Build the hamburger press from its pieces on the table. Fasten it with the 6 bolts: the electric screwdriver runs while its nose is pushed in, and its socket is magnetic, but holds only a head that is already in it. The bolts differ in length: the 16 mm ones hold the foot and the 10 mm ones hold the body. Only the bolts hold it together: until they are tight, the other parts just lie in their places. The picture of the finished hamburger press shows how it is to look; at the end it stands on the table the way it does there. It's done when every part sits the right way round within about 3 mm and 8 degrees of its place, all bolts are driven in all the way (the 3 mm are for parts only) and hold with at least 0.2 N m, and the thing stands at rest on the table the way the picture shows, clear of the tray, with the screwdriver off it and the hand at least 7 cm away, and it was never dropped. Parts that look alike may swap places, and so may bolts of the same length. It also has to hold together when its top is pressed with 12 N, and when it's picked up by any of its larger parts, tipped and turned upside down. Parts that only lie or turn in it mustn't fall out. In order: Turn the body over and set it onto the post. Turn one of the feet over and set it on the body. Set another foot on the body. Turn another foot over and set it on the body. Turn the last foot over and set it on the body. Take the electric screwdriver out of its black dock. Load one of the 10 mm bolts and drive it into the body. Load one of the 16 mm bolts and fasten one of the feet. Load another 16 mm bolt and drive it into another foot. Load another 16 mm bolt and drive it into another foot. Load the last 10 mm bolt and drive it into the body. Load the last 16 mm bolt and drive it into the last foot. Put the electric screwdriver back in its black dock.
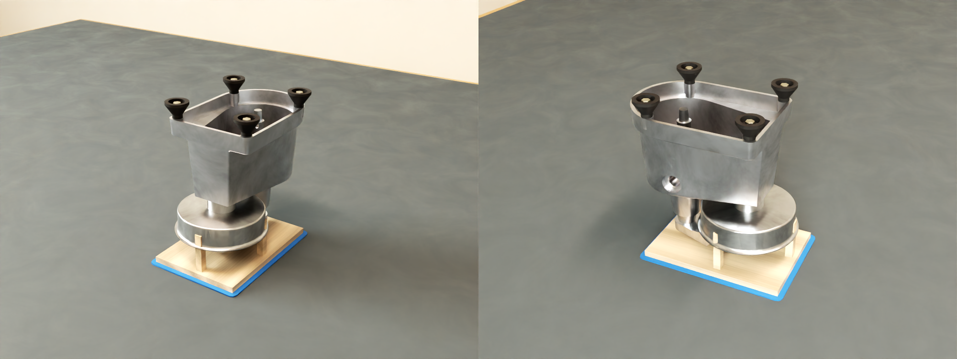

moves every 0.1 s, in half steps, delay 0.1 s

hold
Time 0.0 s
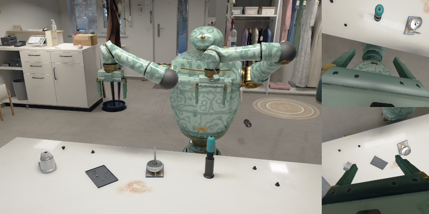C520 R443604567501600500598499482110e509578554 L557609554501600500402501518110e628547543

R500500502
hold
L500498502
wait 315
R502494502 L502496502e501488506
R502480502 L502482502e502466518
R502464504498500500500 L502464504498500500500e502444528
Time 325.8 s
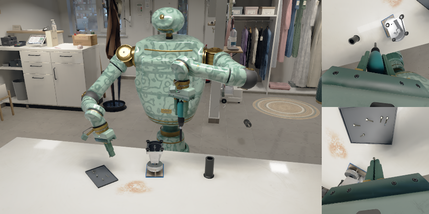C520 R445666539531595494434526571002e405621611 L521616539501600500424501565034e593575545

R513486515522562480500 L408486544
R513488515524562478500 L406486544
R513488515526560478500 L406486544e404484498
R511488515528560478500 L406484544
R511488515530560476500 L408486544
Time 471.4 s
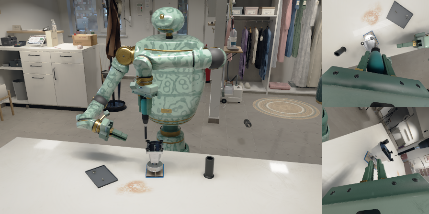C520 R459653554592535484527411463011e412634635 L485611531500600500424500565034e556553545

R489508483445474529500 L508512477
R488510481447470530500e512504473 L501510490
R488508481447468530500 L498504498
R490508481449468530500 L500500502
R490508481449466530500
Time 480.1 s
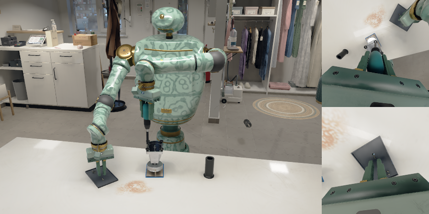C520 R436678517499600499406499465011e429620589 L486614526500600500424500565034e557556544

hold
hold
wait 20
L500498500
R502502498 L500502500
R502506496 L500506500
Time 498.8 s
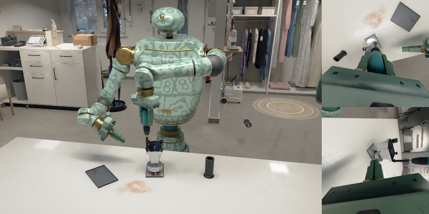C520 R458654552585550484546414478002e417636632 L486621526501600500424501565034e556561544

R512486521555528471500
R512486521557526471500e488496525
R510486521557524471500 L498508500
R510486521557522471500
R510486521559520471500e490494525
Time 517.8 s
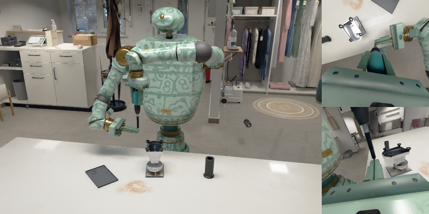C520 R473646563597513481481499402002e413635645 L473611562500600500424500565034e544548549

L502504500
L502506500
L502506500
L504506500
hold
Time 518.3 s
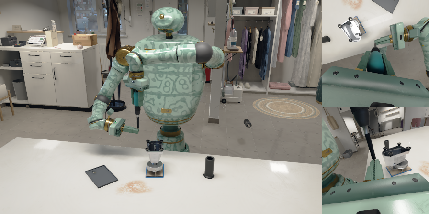C520 R473646563597514481481499402002e413635645 L473612562500600501424499565034e544548549

L504504502
L502504504
L500504504
L498504502
hold
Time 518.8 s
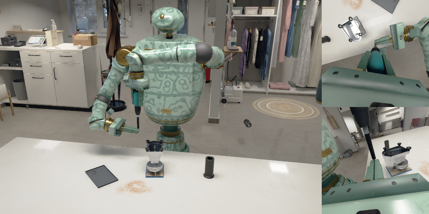C520 R473646563597514481481499402002e413635645 L473612563500600500424500565034e544548549

L500506500
L502506498
hold
L502506502
L502506504
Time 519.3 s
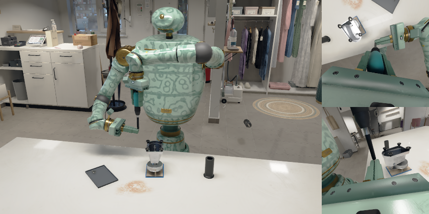C520 R473646563597514480480499402002e413635645 L473613562500600501424500565034e544549549

L500508504
R500494502498500496500
R502496500499500490500
R502494500497500484500
R502494500496500480500
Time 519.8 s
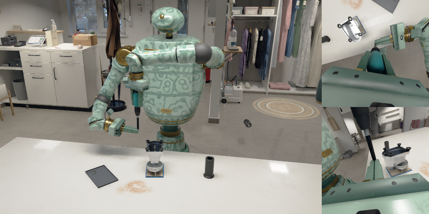C520 R473646563598509480480499402002e415636645 L473613562500600500424500565034e544549549

R502494500495500484500
hold
L502504500
L502502500
L502498502
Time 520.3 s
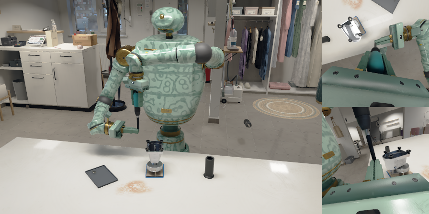C520 R474646563598501480480499402002e417637645 L473613562500600500424500565034e544549549

L502498502
L502498502
hold
hold
hold
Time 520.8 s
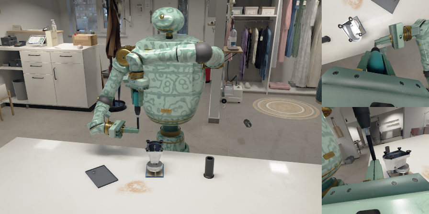C520 R474646563598501480480499402001e417637645 L473612562500600500424500565034e544548549

hold
hold
hold
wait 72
R500498500500500498518
hold
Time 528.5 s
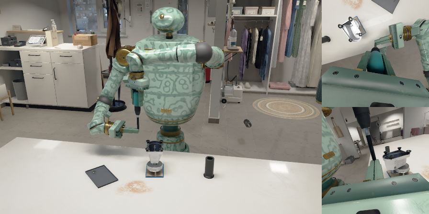C520 R474646563598501480480499402003e417637645 L473613562500600500424500565034e544548549

hold
R498500502
R492500503
R480502504498498504500
R470502501496498506500 L500496500
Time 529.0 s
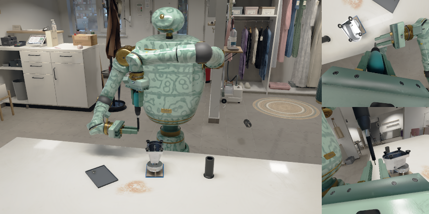C520 R472646563598500480480499402019e416637645 L473613562500600500424500565034e544548549

R464504497487498513500 L500492500
R462508493478498520500e487494491 L502490500
R465512485469496529500 L508488495
R470516477463494535500 L519490490500498500500
R472518472458490541500 L532490479
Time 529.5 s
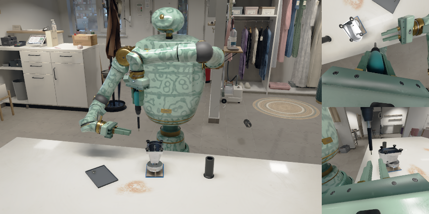C520 R463648561597514482485477404019e412635643 L474611562500600500424500565034e545548549

R472520470456486544500 L545492472
R475520468454482546500e497494464 L557496465
R475518468456480546500 L568500462
R473518468458476547500 L570502460
R471518469460472547500 L566500459
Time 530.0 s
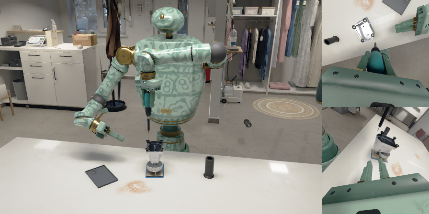C520 R455654552588546484517440422019e410632634 L488611553500600500423499564034e558547545

R471518469462468545500e502492458 L555504465
R471516467464466543500 L544508474
R471516467466464543500 L531510485
R469516467468460543500 L519508492
R468518471470458542500 L508506497
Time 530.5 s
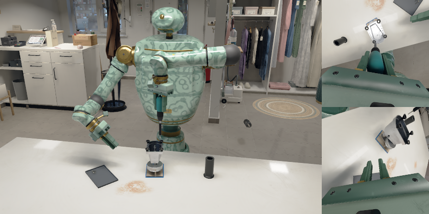C520 R447659543567573488563435457019e410630622 L501613545500600500423500564034e572550544

R468516471474456542500 L502506500
R468514471476454542500e512488457
R467512469480452540500
R467514469484450541500
R469512469486448541500
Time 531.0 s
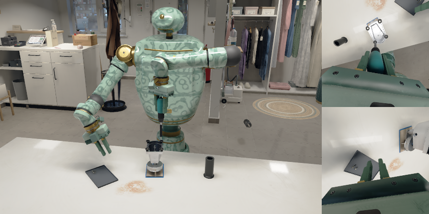C520 R437663535540592494592461504019e412626610 L501614545500600500423500564034e573551543

R469510469491448539500
R469510469495448536500
R471514469497454532500 L502498500
R474520472498462528500
R480528478498472520500
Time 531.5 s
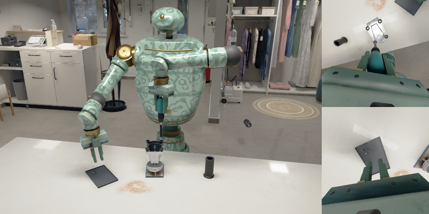C520 R429666526509600500587492549019e416621599 L501615545500600500423500564034e573551543

R485534483499480514500
R489536489499490508500
R494534496
R500526500
R502518502
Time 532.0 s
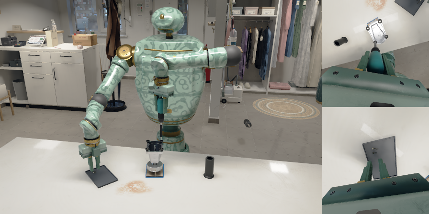C520 R426675522500600501580500560019e420620595 L501615545500600500423500564034e573551543

R502510500
hold
hold
R500498502
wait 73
R500502504 L500498502
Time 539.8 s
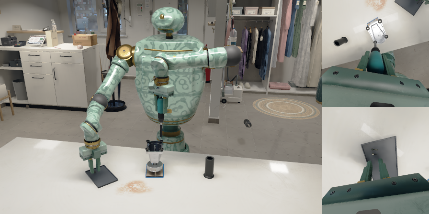C520 R426677522500600500580500560019e420620595 L501615545500600500423500564034e573551543

R497504508 L500502502
R493508511 L500506502
R491514515 L502506502
R493514513 L502506502
R497508508 L502506502
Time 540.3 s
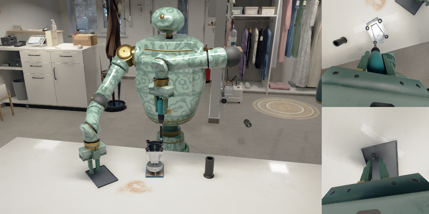C520 R424680525500600500580500560019e419621597 L501616545500600500423500564034e573552543

R500506502 L502506502
R500510500 L502504500
R502510500 L502506500
R502506502
R500502502
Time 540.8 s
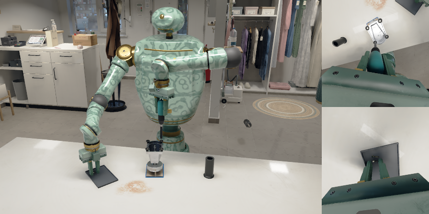C520 R424682525500600500580500560019e419622598 L501617545500600500423500564034e574553543

R500502500
R500502500502500500491
hold
R498502500500500500500
hold
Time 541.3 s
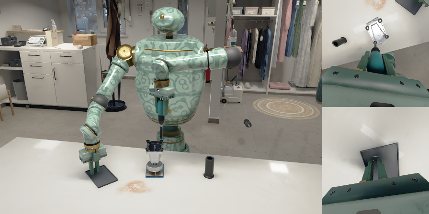C520 R424682525500600501580499560013e419622597 L501617545500600500423500564034e574553543

R500502500500500500497
R500502500500500500497
R500502500500500500497
R500502500500500500497
R500500500500500500497
R500500498
R504498494
R509498491
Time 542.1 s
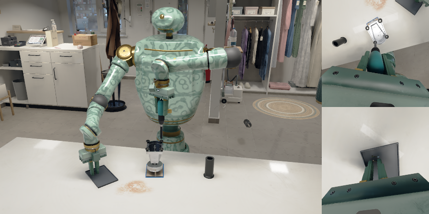C520 R424682525500600501580499560013e419622597 L501617545500600500423500564034e574553543

R507500491
R504500494
R502500496500500500506
hold
hold
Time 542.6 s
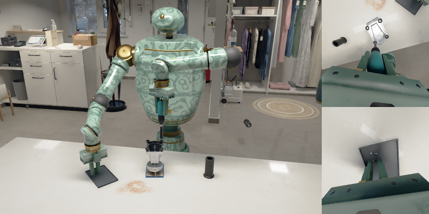C520 R426682523500600501580499560019e421621595 L501617545500600500423500564034e574553543

hold
hold
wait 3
R500498500
R500492500
R500486500500494500500
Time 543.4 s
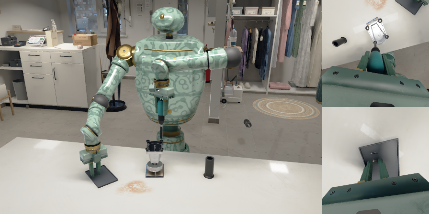C520 R426682523500600501580499560019e421621595 L501617545500600500423500564034e574553543

R502482500500486500500
R504484502500470500500
R506488504500450500500
R505494506500436500491
R505496506500430500500
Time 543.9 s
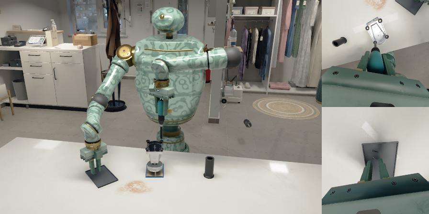C520 R427678523500600501560499580019e419620596 L501617545500600500423500564034e574553543

R507498507500430500500
R508496505500430500500
R506496504500430500500
R506496504500432500500
R506498504500442500500
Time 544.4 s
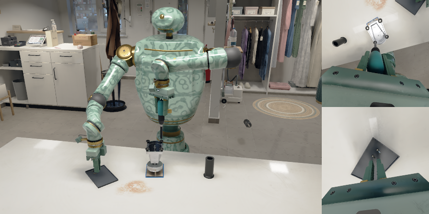C520 R429678524499600501505499600010e417620597 L501617545500600500423500564034e574553543

R504498504500456500500
R502498502500474498500
hold
hold
hold
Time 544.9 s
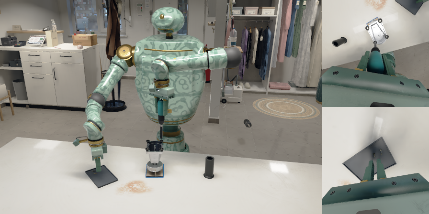C520 R430678525500600501471499596010e416620597 L501617545500600500423500564034e574553543

hold
hold
hold
hold
hold
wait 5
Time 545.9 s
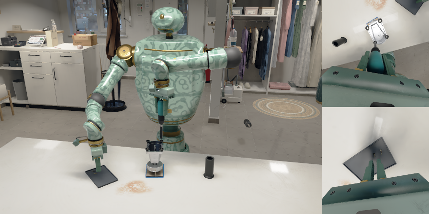C520 R430678525500600501472499596010e416620597 L501617545500600500423500564034e574553543

hold
hold
hold
hold
hold
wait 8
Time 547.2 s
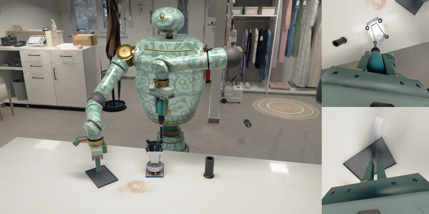C520 R430678525500600500472499596010e416620597 L501617545500600500423500564034e574553543

hold
hold
hold
hold
hold
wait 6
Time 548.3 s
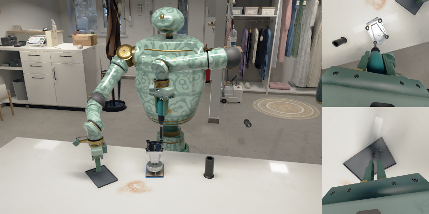C520 R430678525500600501472499596010e416620597 L501617545500600500423500564034e574553543

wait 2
L502502500
L502498500
L502496500
L500500500
hold
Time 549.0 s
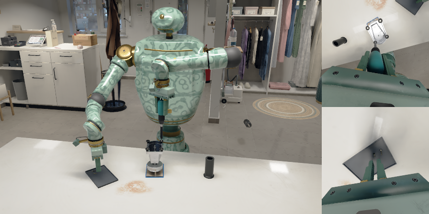C520 R430678525500600501472499596010e416620597 L502617545500600500423500564034e574552543

L500500500
hold
L502500500
hold
L504500502
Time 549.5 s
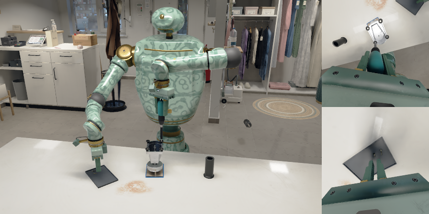C520 R430678525500600501472499596010e416620597 L502617545500600500423500564034e574553543

L502498504
L500498504
L498500504
hold
L498500502
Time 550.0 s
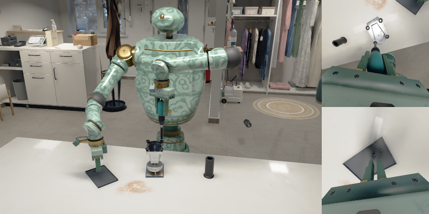C520 R430678525500600501472499596010e416620597 L502618545500600500423500564034e574553543

L498498500
L498498498
L500500498
L502500500
L504500500
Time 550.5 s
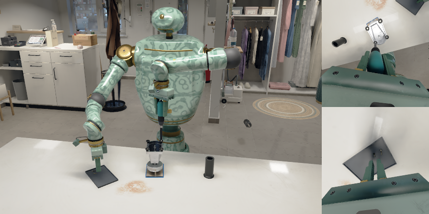C520 R430678525500600501472499596010e416620597 L501618545500600500423500564034e573553543

hold
L502498502
L500498504
hold
hold
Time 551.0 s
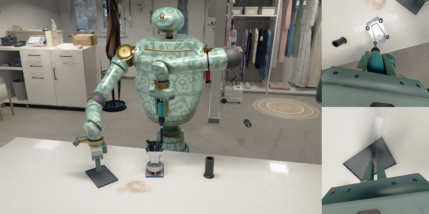C520 R430678525500600501472499596010e416620597 L502619545500600500423500564034e574553543

hold
hold
Le491452511
Re504504500
L500496500498500500500
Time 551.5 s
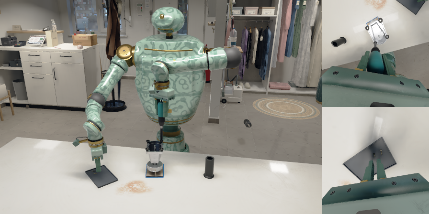C520 R430678525500600501472499596010e417618597 L502619545500600501423500564034e573550544

L502502502
hold
hold
hold
hold
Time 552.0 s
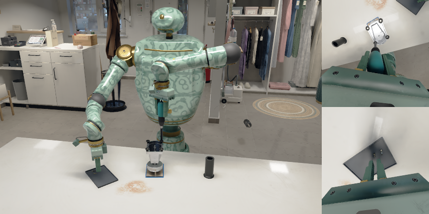C520 R430677525500600500472500596010e417620597 L502619545500600500423500564034e573548544

hold
hold
hold
hold
hold
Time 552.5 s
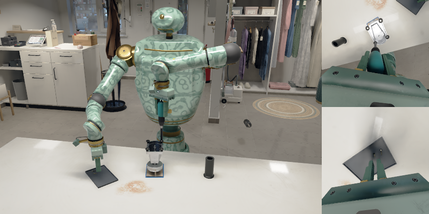C520 R430678525500600501472499596010e417620597 L502619545500600500423500564034e573548544

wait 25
L500498500
hold
L502500500
L502502500
L500502500
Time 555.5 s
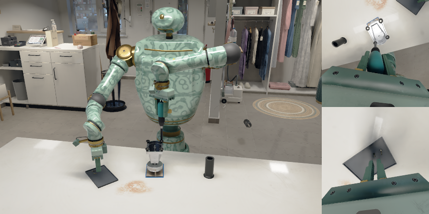C520 R430678525500600501472499596010e417620597 L502619545500600500423500564034e573548544

L500500498
hold
L504500500
L504500502
L504500504
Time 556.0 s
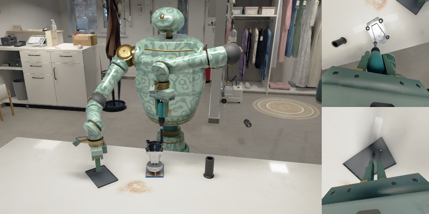C520 R430678525500600501472499596010e417620597 L502619545500600500423500564034e573549544

L500498504
hold
L498498502
L496498502
hold
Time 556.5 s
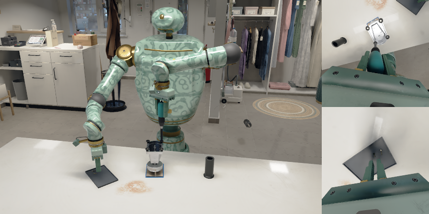C520 R430678525500600501472499596010e417620597 L502619545500600500423500564034e573549544

L498498498
hold
L502500498
L504498498
hold
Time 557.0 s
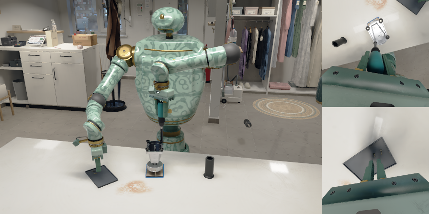C520 R430678525500600501472499596010e417620597 L502619545500600501423500564034e572549544

L502498502
L500500504
hold
hold
hold
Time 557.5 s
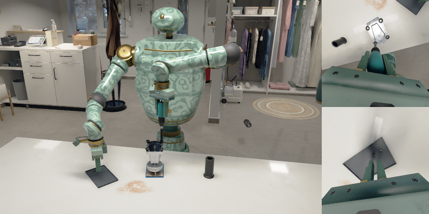C520 R430678525500600501472499596010e417620597 L502619545500600500423500564034e573549544

hold
Le491470509
hold
hold
hold
hold
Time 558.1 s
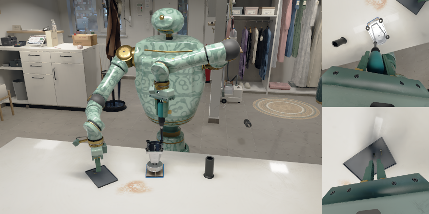C520 R430678525500600501472499596010e416621597 L502619545500600500423500564034e572545545

hold
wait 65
R498502500 L500502500
R496506500500502502500 L500506500
R494512499500506502500 L500510500
R494516499 L500510500
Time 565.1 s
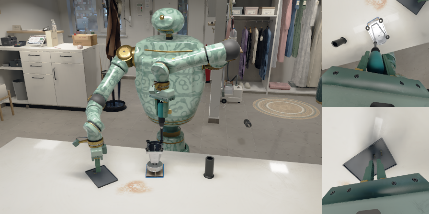C520 R429679525499600501473499596010e417621597 L502620545500600500423500564034e572545545

R496516500500504500500 L500510500
R498512500
R500508500 L500508500
R502506500
hold
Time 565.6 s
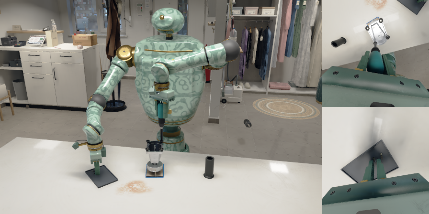C520 R428682525499600501475499597010e417621597 L502620545500600500423500564034e571546545

R500500500
R500500500500500500490
L500508500
hold
hold
